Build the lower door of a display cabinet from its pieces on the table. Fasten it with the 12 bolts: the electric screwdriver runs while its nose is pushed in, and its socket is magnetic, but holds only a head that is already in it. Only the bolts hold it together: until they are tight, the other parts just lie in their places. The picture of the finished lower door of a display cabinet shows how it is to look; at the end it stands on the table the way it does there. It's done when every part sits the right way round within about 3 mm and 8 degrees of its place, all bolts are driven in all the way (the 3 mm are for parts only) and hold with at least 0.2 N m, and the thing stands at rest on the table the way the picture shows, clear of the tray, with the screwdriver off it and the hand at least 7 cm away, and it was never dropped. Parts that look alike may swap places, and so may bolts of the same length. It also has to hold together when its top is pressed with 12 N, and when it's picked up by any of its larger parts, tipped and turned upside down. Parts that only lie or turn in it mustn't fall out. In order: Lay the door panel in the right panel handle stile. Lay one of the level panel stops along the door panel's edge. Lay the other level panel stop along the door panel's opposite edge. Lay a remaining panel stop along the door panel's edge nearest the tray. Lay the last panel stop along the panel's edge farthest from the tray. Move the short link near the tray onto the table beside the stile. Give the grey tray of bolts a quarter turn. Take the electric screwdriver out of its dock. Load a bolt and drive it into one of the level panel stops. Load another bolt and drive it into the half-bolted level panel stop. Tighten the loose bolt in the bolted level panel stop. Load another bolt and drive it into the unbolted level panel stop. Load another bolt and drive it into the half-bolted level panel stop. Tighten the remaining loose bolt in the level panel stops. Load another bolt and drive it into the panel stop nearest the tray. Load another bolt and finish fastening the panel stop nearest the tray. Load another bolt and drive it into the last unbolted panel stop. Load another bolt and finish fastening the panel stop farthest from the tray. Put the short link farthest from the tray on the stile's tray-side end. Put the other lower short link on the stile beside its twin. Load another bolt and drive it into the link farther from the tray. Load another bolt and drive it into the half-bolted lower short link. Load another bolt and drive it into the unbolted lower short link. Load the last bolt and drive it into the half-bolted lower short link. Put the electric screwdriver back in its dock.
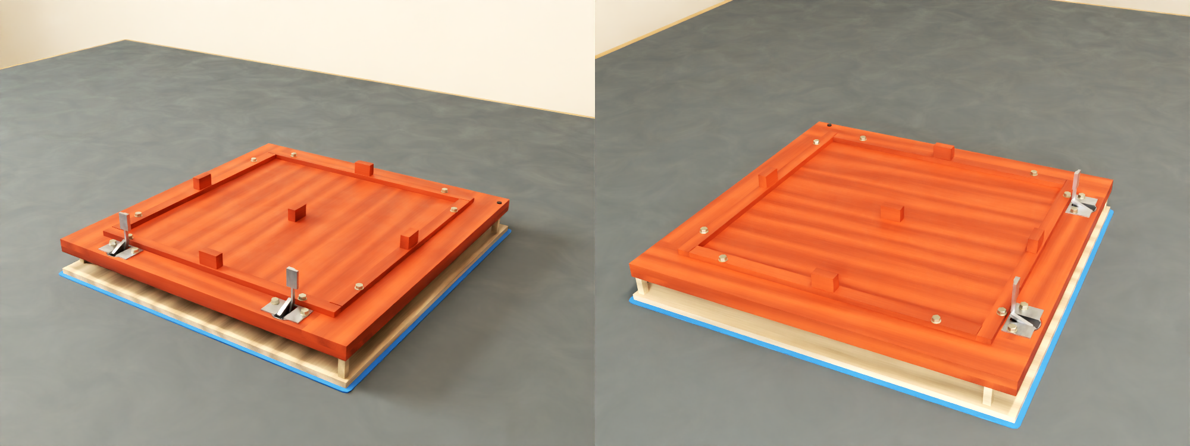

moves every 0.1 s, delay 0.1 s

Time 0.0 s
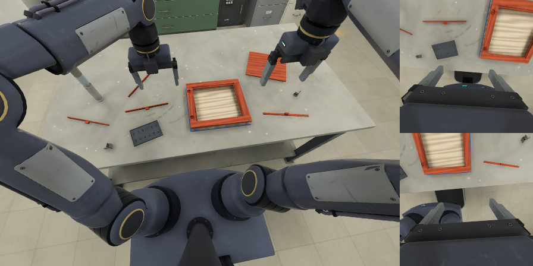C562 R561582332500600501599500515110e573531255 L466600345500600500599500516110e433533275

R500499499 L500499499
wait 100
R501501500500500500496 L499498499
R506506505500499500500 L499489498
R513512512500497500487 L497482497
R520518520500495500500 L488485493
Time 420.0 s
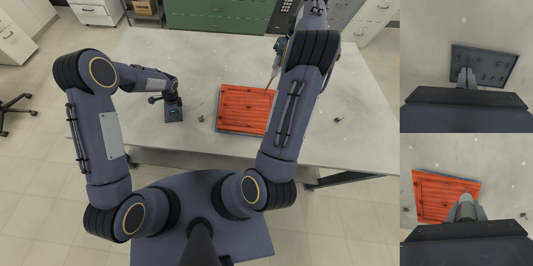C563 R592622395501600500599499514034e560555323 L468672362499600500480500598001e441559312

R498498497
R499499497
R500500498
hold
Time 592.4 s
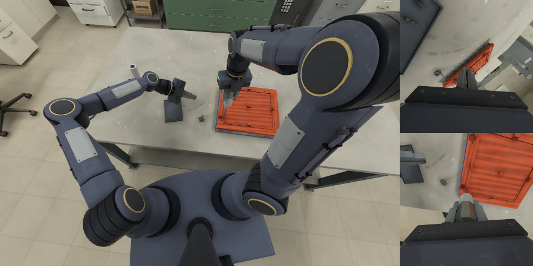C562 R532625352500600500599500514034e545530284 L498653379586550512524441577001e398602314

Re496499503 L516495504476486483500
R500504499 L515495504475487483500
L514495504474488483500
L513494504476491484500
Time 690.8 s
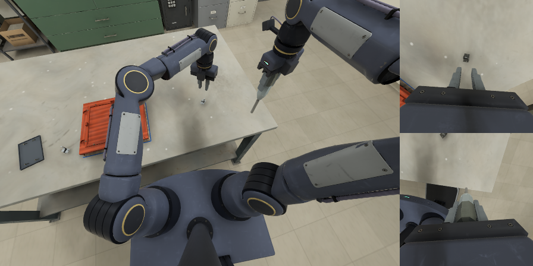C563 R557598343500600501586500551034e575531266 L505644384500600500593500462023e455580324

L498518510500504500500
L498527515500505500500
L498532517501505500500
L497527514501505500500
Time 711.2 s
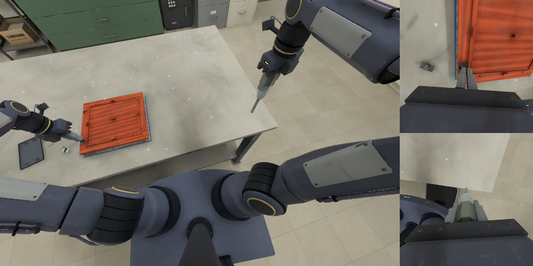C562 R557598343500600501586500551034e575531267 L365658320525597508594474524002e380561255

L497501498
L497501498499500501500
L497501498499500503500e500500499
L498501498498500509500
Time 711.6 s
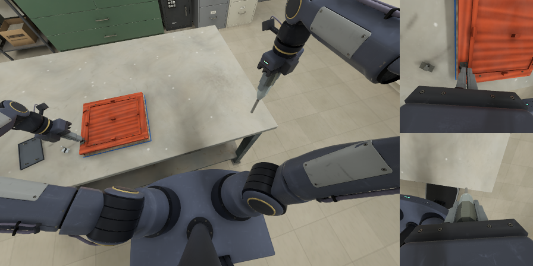C562 R557598343500600501586500551034e575531267 L365658320523597507594476523002e380561255

L499502499496499514500
L500502499496499515500
L500502499496500514500
L500502499497500511500
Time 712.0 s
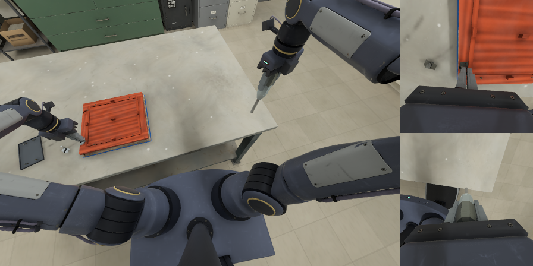C562 R557598343500600501586500551034e575531267 L366658321505600502597494524002e384556258

L500502499498500506500
L500502498500500503500
L500502498
hold
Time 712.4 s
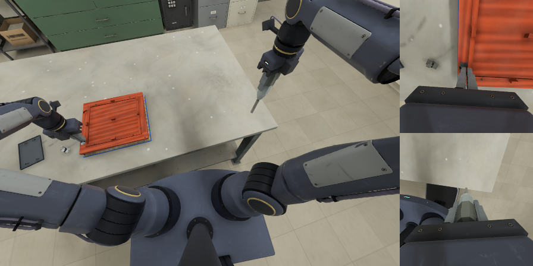C562 R557598343500600501586500551034e575531267 L366659321500600502597500524002e386555259

hold
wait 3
L499501499499499500514
L499501499499499500510
hold
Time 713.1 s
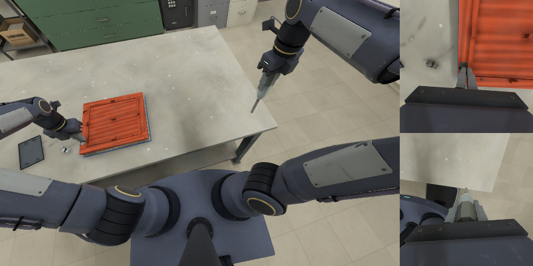C562 R557598343500600501586500551034e575531267 L366659321500600500597500525002e386555260

hold
hold
hold
hold
hold
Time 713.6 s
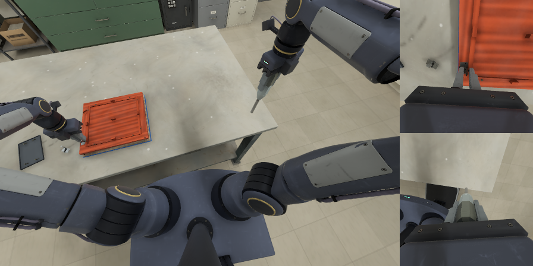C562 R557598343500600501586500551034e575531267 L366660321500600500597500525012e386555260

hold
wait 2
L501490499
L500480498
L490480494
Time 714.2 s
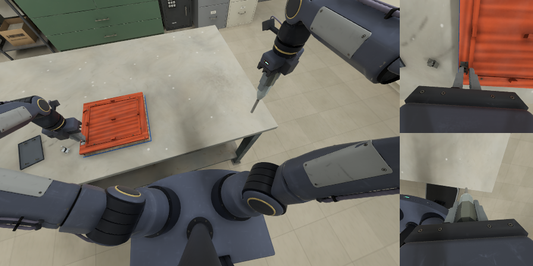C562 R557598343500600501586500551034e575531267 L366656320500600500597500525012e387553259

L478486489
L474492488
L479496490
L489498494
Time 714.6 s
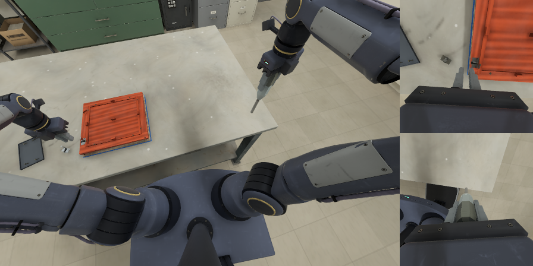C562 R557598343500600501586500551034e575531267 L356652316500600500597500525012e387553256

hold
hold
hold
hold
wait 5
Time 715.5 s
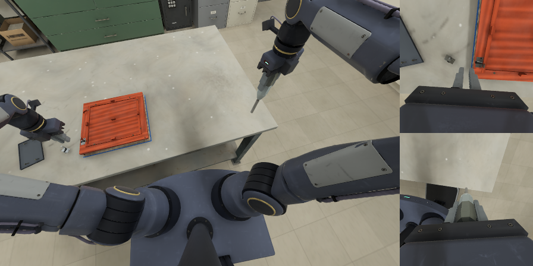C562 R557598343500600501586500551034e575531267 L356652316500600500597500525012e387553256

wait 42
L500499499
L498498499500496500500
L496497499500490500503
L493495499501483500500e499501499
L490493497500478500505
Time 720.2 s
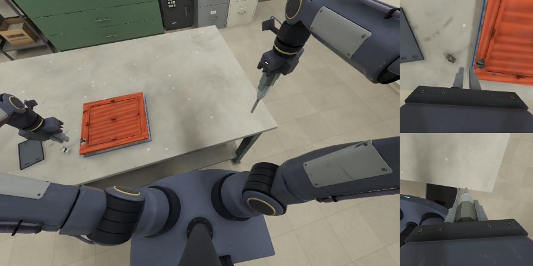C562 R557598343500600501586500551034e575531267 L354650316500600501592500539012e387553256

L490493497500476500500
L490493498500475501507
L490493498500474500500
L490493498500475500500
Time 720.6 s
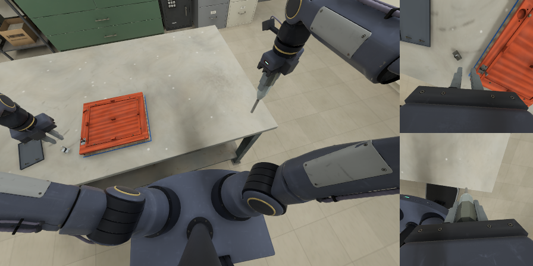C562 R557598343500600501586500551034e575531267 L349648315499600500571500570019e387553257

L490493497500475500500
L489492497500474500504
L490492498500476500500
L491494498500479500500
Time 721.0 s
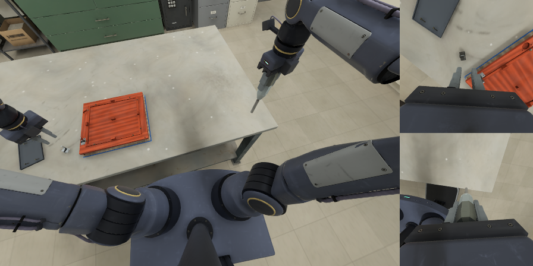C562 R557598343500600501586500551034e575531267 L344644314499600500536500593023e388552258

L494495498500483500500
L496497498500489500500e498501499
L498498499500494501500
hold
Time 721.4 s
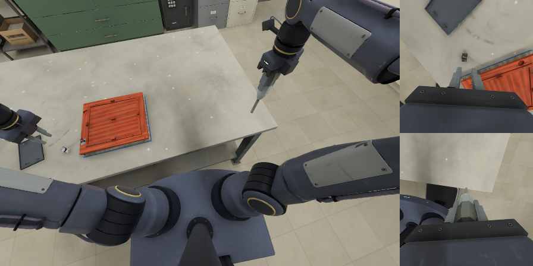C562 R557598343500600501586500551034e575531267 L342644314499600500522501598023e388553259

L501499499500500500500
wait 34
L500500499
L500509499
L500520499500501500500
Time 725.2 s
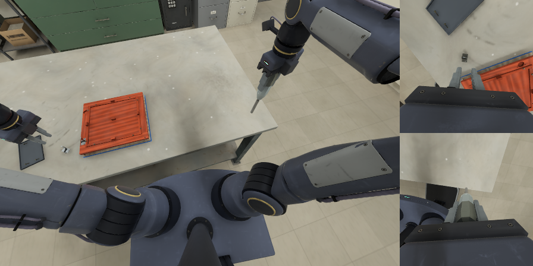C562 R557598343500600501586500551034e575531267 L342646314499600499522501598023e387554259

L501529499501502500500
L501535500501502500500
L500531500500502500500
L500525500
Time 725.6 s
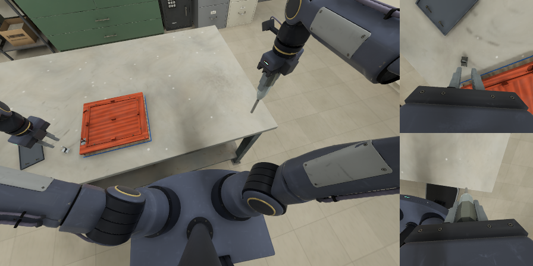C562 R557598343500600501586500551034e575531267 L342660314500600500525500597023e383559262

L500518500
L501514499
L501508499
hold
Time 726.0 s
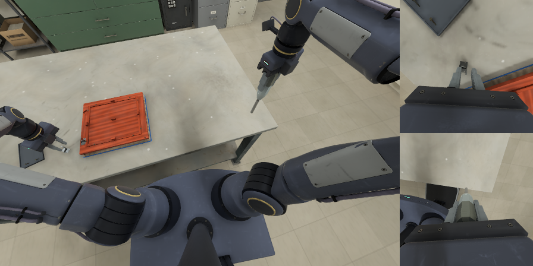C562 R557598343500600501586500551034e575531267 L342666314500600500525500597023e381562263

hold
L500499500500500500477
hold
hold
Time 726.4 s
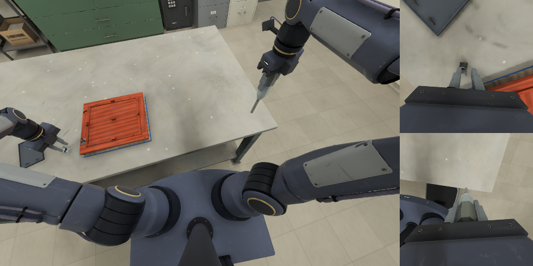C562 R557598343500600501586500551034e575531267 L342666314500600500525500597010e381562263

L501499499
hold
hold
hold
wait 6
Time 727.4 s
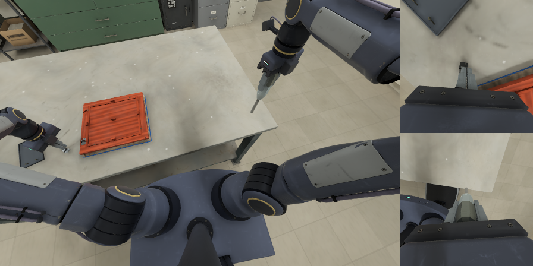C562 R557598343500600501586500551034e575531267 L342666314500600500525500597002e381562263

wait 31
L501497499
L501489499
L500478499e505492493
L500465499
L501458500500501500500
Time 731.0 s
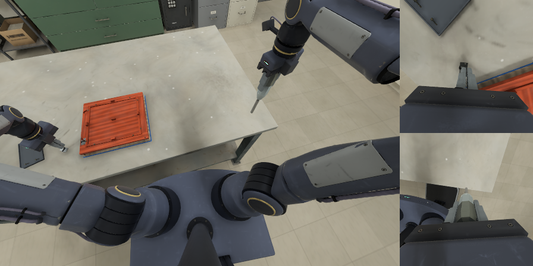C562 R557598343500600501586500551034e575531267 L342660314500600500525500597002e383558261

L503459506500504500500
L504464513500508500500
L506474521500513500500
L508482529500517500500
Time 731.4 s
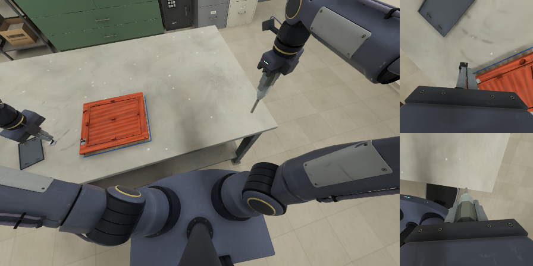C562 R557598343500600501586500551034e575531267 L343644318499600500533500594002e387554261

L509490536500521500500
L509494541500524500500
L511496544500526500500e493520526
L512496544501526500500
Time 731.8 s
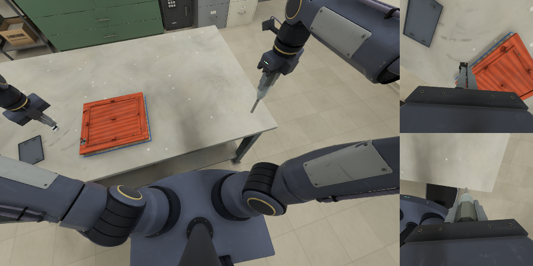C562 R557598343500600501586500551034e575531267 L347640335500600500562500578002e385561271

L511496543501525501500
L511497543501525501500
L511498542500525500500
L509501538500522500500
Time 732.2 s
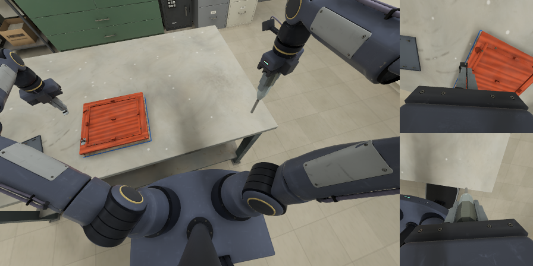C562 R557598343500600501586500551034e575531266 L352639356500600500589500545002e385570285

L507507528500517500500
L504514517501511501500
L502522508501505501500
L501526503500502500500
